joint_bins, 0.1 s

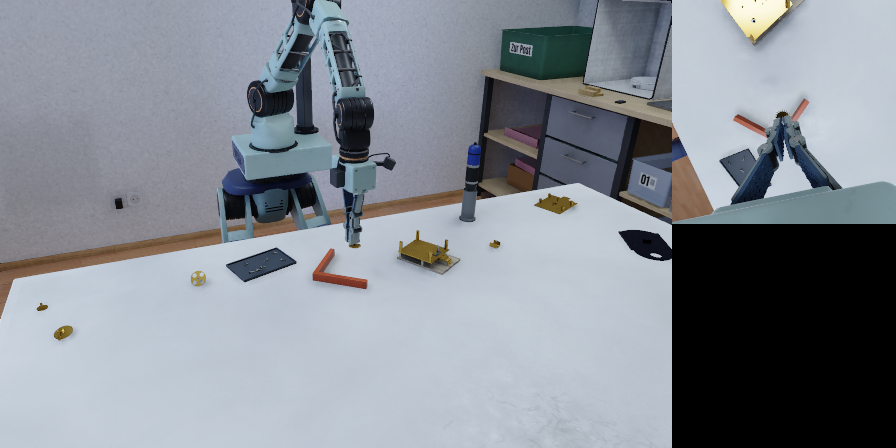R joints -20 40 -20 91 15 52 76, 567 47 115, 0 -1 -100, 99 14 -1, 3. Torso joints 313. Base. Camera 1585 -357 663, -85 30 -43, 34 94 -1

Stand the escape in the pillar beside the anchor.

128 128 128 128 128 128 128 0 128 128 141 128
